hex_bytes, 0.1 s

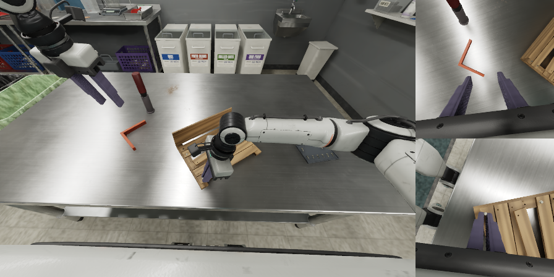R -8 489 213, -25 97 -5, -22 -1 98, 6. L -316 271 377, 5 98 20, 98 -1 -20, 56. Base. Head 2 51. Camera 526, 0 78 63, 100 0 0

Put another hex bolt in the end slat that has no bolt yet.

8068007E7800800800FFF8008008008008008008FC800800800800800
